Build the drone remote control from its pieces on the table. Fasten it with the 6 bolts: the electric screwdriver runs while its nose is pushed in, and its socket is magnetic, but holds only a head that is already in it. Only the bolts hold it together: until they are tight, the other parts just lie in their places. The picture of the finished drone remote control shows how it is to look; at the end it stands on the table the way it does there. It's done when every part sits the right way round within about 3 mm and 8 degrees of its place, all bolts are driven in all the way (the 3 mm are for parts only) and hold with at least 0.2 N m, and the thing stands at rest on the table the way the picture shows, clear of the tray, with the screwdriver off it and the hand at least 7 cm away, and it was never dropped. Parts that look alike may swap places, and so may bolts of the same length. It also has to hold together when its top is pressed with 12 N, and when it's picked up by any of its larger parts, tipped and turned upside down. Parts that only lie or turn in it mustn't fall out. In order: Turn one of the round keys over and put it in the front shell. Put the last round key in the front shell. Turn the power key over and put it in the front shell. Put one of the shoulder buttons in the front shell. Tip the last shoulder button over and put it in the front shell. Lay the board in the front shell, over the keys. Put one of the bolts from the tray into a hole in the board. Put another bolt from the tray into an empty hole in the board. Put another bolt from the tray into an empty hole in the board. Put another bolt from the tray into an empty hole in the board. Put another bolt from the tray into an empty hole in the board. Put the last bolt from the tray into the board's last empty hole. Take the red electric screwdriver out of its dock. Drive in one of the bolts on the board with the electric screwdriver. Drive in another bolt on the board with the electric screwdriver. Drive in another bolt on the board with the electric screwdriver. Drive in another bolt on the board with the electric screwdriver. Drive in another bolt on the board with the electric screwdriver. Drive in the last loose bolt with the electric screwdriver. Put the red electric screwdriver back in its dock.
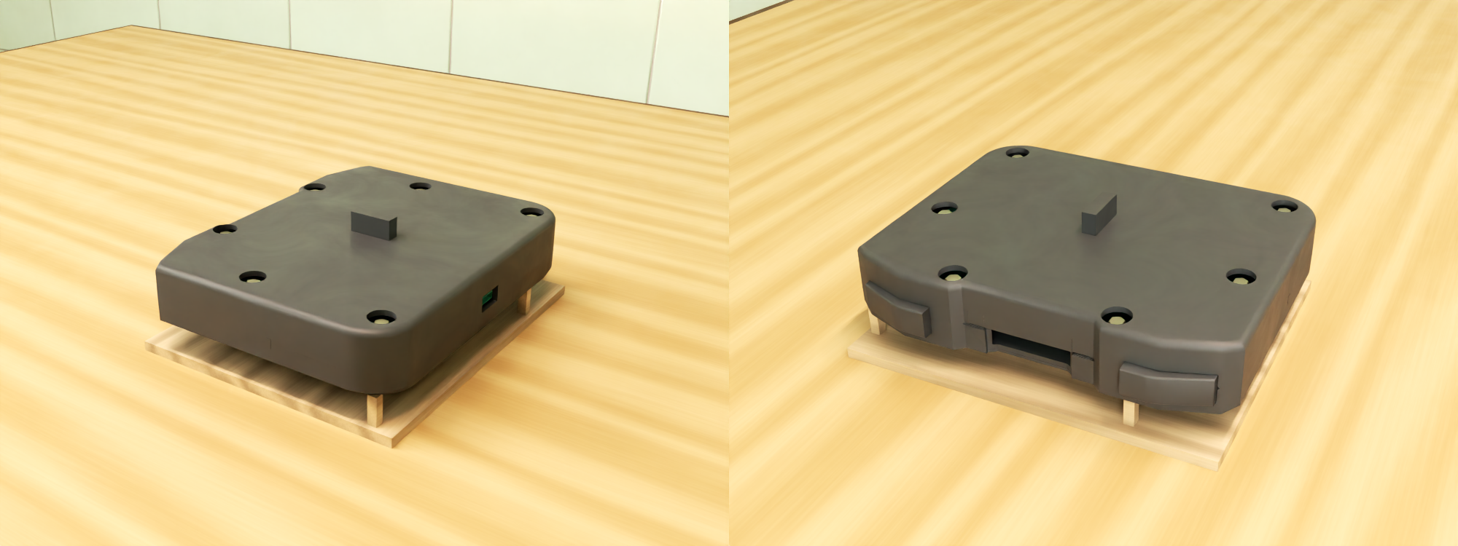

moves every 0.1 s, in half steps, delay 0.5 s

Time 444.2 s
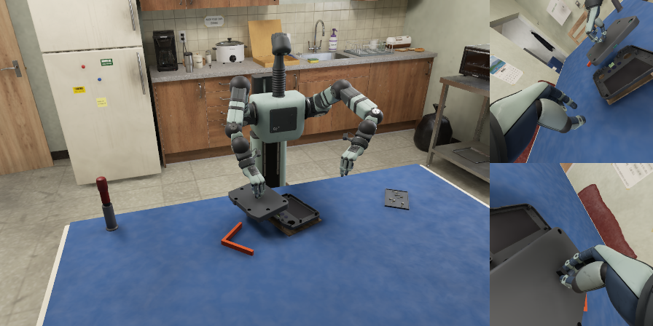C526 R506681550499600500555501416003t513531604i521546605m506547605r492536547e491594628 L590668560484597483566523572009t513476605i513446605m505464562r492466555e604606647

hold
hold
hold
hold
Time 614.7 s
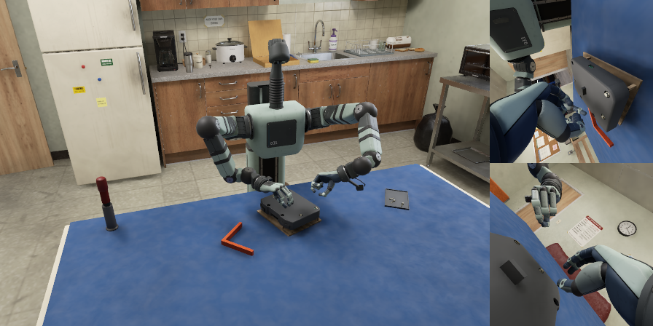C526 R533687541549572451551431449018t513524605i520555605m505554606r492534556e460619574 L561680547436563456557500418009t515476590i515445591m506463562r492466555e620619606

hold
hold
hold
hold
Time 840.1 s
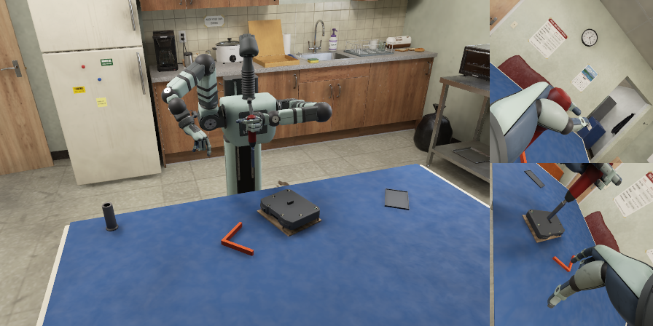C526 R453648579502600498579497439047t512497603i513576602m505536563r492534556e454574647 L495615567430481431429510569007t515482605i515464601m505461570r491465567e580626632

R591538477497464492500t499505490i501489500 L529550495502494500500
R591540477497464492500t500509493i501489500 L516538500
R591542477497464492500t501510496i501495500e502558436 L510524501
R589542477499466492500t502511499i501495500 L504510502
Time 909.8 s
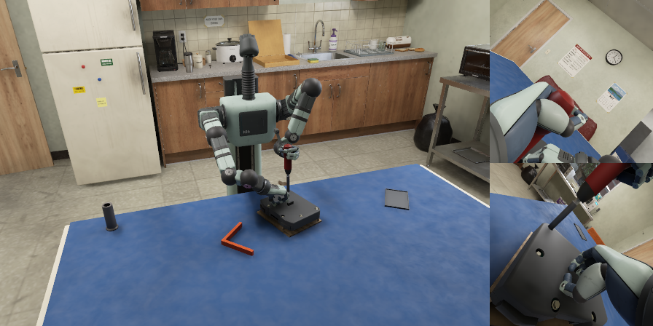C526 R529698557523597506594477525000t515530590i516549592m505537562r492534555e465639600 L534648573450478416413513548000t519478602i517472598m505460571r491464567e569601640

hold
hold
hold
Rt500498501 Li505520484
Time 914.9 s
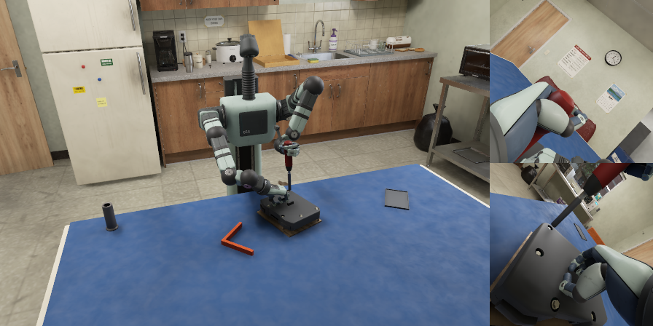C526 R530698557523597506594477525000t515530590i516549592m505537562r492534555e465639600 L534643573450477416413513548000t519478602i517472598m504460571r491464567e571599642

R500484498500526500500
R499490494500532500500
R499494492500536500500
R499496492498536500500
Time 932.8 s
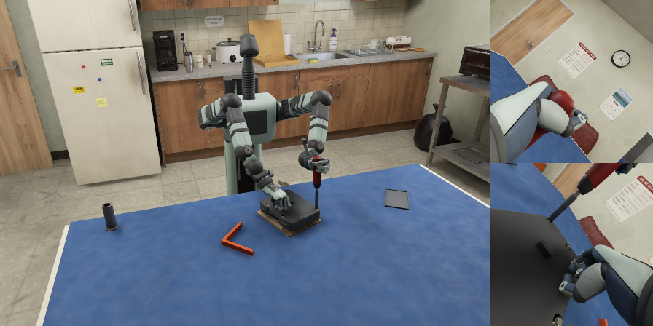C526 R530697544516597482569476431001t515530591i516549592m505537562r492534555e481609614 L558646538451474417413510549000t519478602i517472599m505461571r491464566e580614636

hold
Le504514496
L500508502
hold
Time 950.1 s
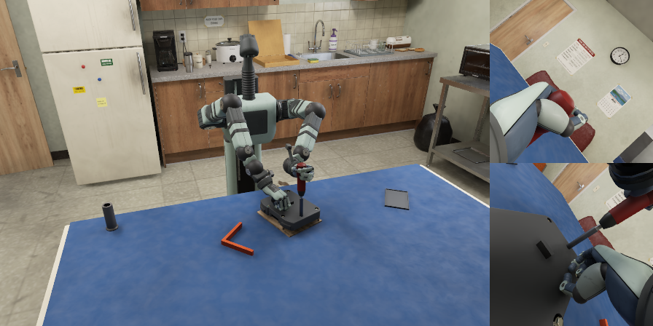C526 R530698545516597482569476431000t515530590i516549592m505537562r492534555e481609614 L541646526452472417413508548000t519478602i517472598m505461571r491464566e572626629

L500510502
Li505520483
R498502500 Lt497479494i505522481
hold
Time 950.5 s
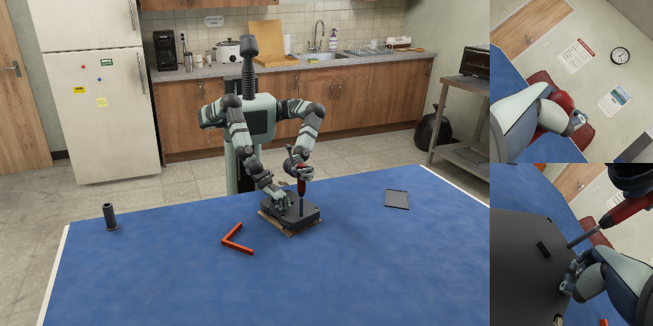C526 R530697545516597482569476431000t514530591i516549592m505537562r492534555e481609614 L541646526452472417413508548000t519478602i517472598m505461571r491464566e572626629

R498504502t500498501 Li505521483
L500510502
hold
Li506522481
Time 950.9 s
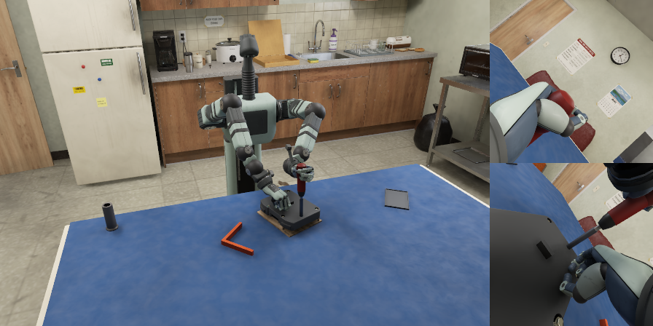C526 R530697545516597482569476431000t514530591i516549592m505537562r492534555e481609614 L541646526452472417413508548000t519478602i517471599m505461571r491464566e572626629

hold
hold
L500510502t498479494i505521483
hold
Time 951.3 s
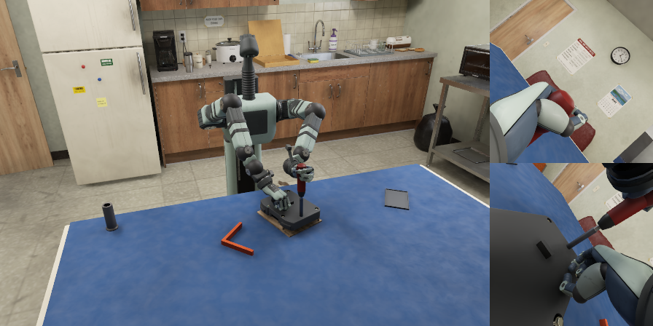C526 R530698545516597482569476431000t514530591i516549592m505537562r492534555e481609614 L541647526452472417413508548000t519477602i516470600m505461570r491464566e572626629

hold
Li506522481
hold
L500510502
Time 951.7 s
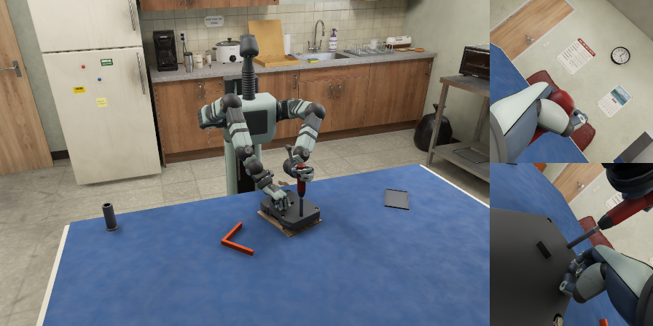C526 R530698545516597482569476431000t514530591i516549592m505537562r492534555e481609614 L541647526452472417413507548000t519478602i517472599m505461570r491464566e572626629

Rt500497500 Li505521482
hold
L500508504t497479494
R500502502
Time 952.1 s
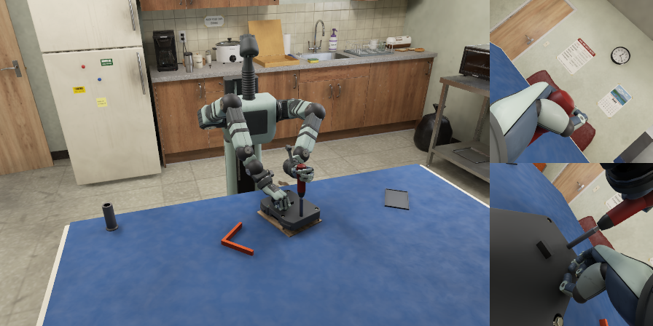C526 R530698545516597482569476431000t514530591i516549592m505537562r492534555e481609614 L541647526452472417413507548000t519478602i517471599m505461570r491464566e572626629

Rt500498501
L500510502
R498504502
hold
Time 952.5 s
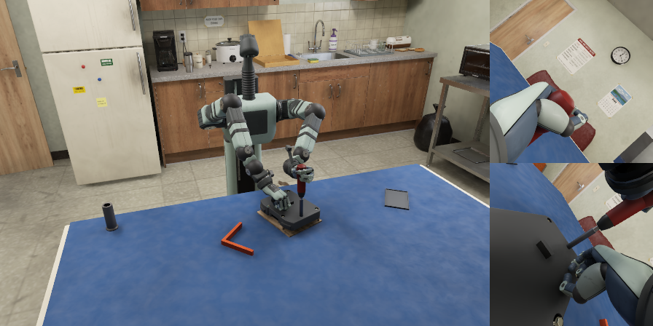C526 R530698545516597482569476431001t514530590i516549592m505537562r492534555e481609614 L541647526452472417413507548000t519478602i517472599m505461570r491465566e572627629

hold
Rt500499501
hold
hold
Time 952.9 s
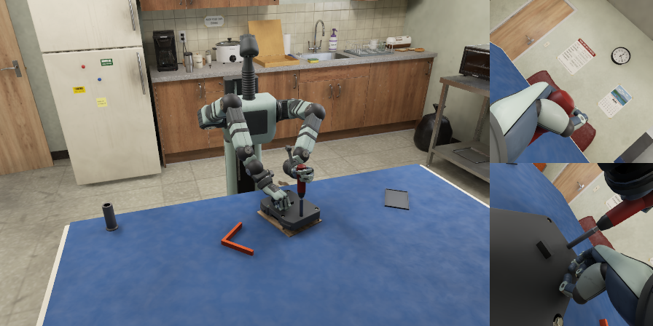C526 R530698545516597482569476431001t514529590i516549592m505537562r492534555e481609614 L541648526452472417413507548000t519478602i517472599m505461570r491465566e572627629

Rt500499501
Li505520483
hold
Rt500499501
L500510502
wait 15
Li505520483
hold
hold
hold
hold
hold
L500506502
L500496504
L500484504
L500476502
R500504502 L502464504
L509462509500502498500
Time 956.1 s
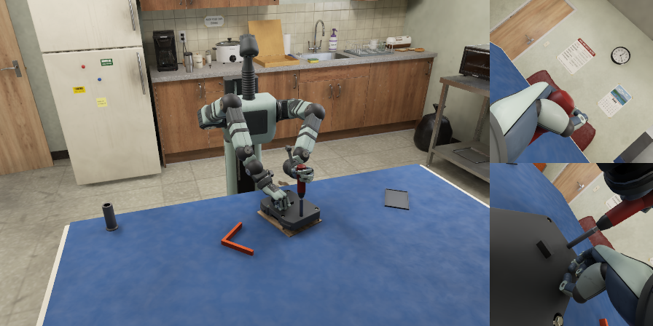C526 R529698545516597482569476431000t515530590i516549592m505537562r492534555e481609614 L541648526452472417413507548000t519478602i517472599m505461570r491465566e572627629

R500498502t499499500 L523468510
R500486502 L547480513
R500474500498502500500 L569490517
R500472504496512498500t500501500 L578496522
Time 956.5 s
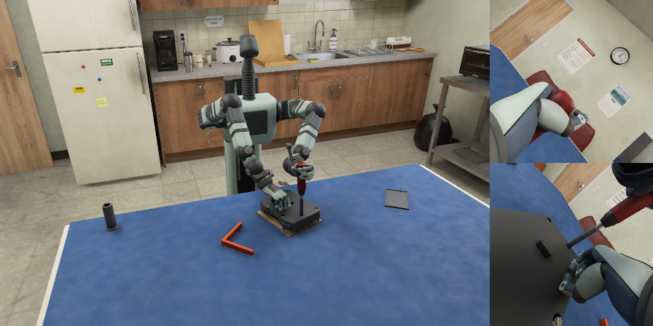C526 R530697544516597483569476431001t515530590i516549592m505537562r492534555e481609614 L541644526452472417413508548000t519478602i517472599m504461570r491465566e573625630

R501480506496522496500e501486510 L580496522
R500490504494528495500e500492504 L578496520
R498498502494532495500e502498502 L575498517e532502517
R498500504492534495500e506502501 L569498515
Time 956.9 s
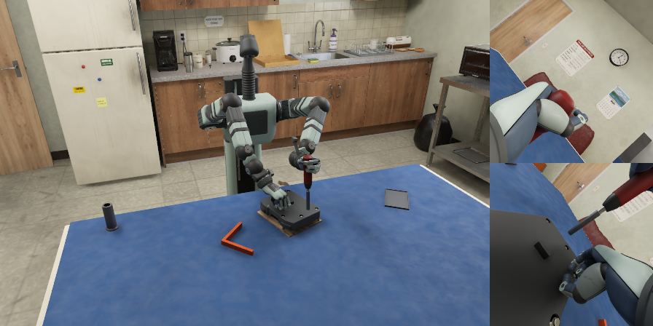C526 R530696544516597483568476431001t514529591i516549592m505537562r492534555e481608614 L548639528451472418413508549000t519478602i517472599m504461570r491465566e577620633

R500498504492534497500e508506499 L557496514
R500498504492534497500e512512497 L531484511t498478494
R498500504492534497500e515520495 L509482507
R498500504492534497500e517526494 L500486502
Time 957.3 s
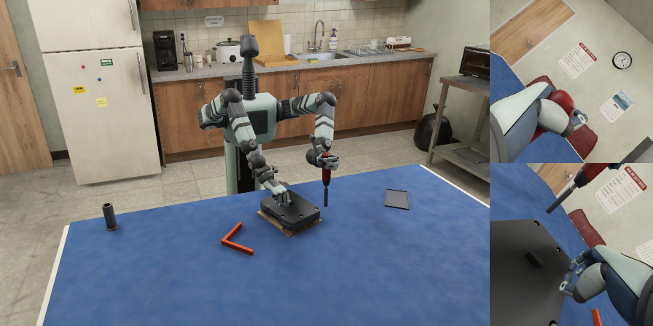C526 R530693544515596477555472421000t514530591i516549592m505537562r492534555e481604617 L566639532451472418413508549000t519478602i517472599m504461570r491465566e585616638

R498498502492534499500e519532492 L498494502
R498498502492534499500e523536492 Li505520484
R500498502490534499500e527542493
R500498502490534501500e531548493 Li505520483
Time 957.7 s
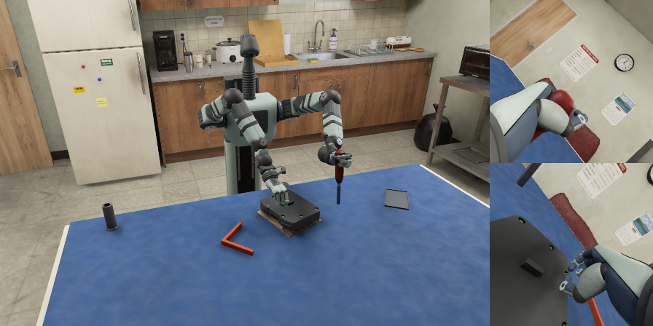C526 R530693544511594468532466412000t514530591i516549592m505537562r492534555e482604618 L577637534451472418413508549000t519478602i517472598m504461570r491465566e590615641

R498500502492534501500e532552497 Lt498479494
R498500504492534501500 Li506522481
R498500504492532501500e539554508 Li505521483
R498498504494524501500
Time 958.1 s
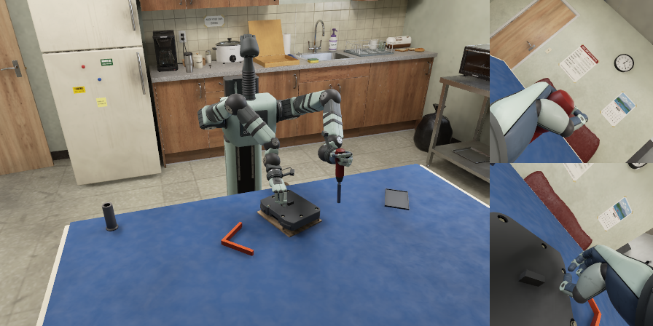C526 R530693544503592461508461408000t514530591i516549592m505537562r492534555e486610616 L577637534451472418413508549000t519478602i517471599m504461570r491465566e591615642

R496500504496516502500
R496500502 Li506522481
L496496502
hold
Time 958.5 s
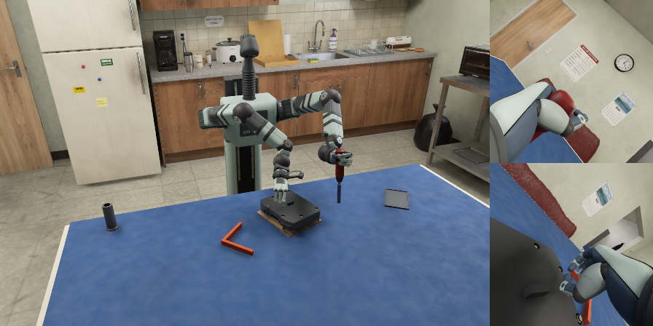C526 R530693544492589456485455412000t514530591i516549592m505537562r492534555e493620617 L577637534451472418413508549000t519478602i517472599m504461570r491465566e591615642

Li505521483
hold
hold
Li506522481
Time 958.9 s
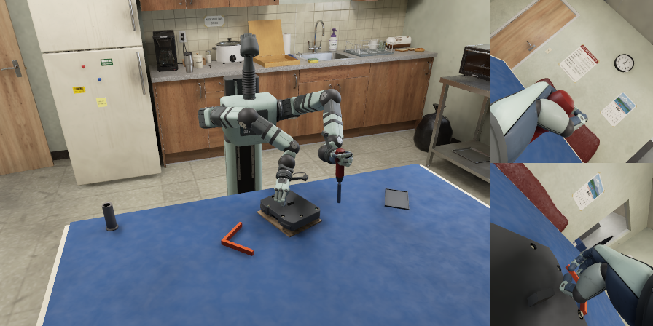C526 R530693544487588455477453415000t514530591i516549592m505537562r492534555e498626618 L577637534451472418413508549000t519478602i517471599m504461570r491465566e591614641

hold
hold
Li505521482
hold
hold
hold
hold
hold
hold
hold
hold
Li505521483
hold
hold
Li506523480
hold
Li506523481
Li505521482
hold
Li506522481
hold
Li505521482
hold
hold
hold
hold
hold
hold
hold
hold
hold
hold
hold
hold
hold
hold
hold
hold
hold
hold
hold
hold
hold
hold
Li505520483
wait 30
Lt498478494
hold
hold
Li505520484
hold
Li505520483
Lt498479494i505522482
hold
hold
hold
Li505522481
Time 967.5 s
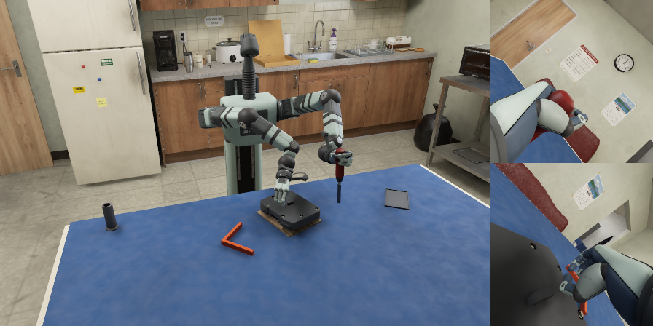C526 R530693544487588455477453415000t514530591i516549592m505537562r492534555e498626618 L577637534451472418413508549000t519478602i517471599m504461570r491465566e590614641

hold
hold
Li505521482
hold
hold
hold
Li505521483
hold
Li505521482
R498492502 Li506523481
R498482502
R498480504
R496482504
R496488502
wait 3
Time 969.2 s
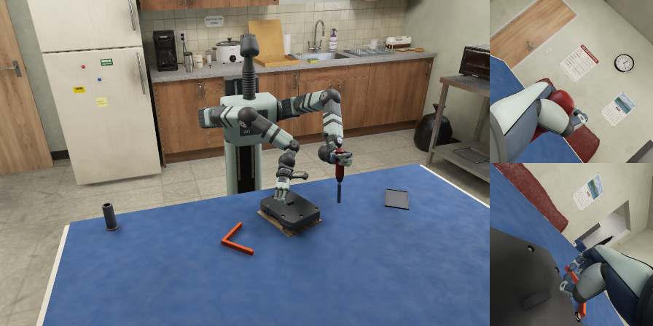C526 R530691544487588455477453415000t514530591i516549592m505537562r492534555e498625618 L577637534451472418413508549000t519478602i516470600m504461570r491465566e590614641

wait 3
B502500500
B509500500
B521500500
B531500500
B535500500
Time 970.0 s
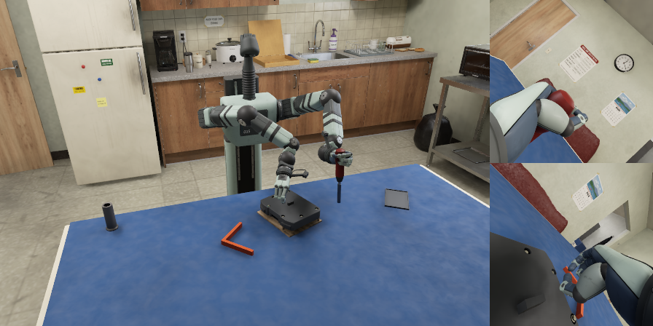C526 R530689544487588455477453415000t514530591i516549592m505537562r492534555e498623618 L577637534451472418413508549000t519478602i517471599m504461570r491465566e590614641

B533500500
B524500500
B512500500
R495490512
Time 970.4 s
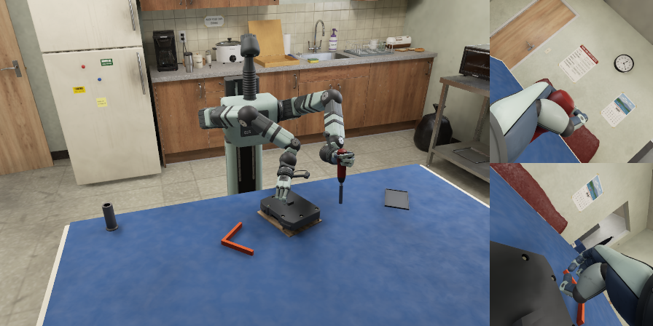C526 R531688539487588454477453415000t514530591i516549592m505537562r492534555e499623614 L578636529451471418413508549000t519478602i517471599m504461570r491465566e592615637

hold
hold
Li505521482
hold
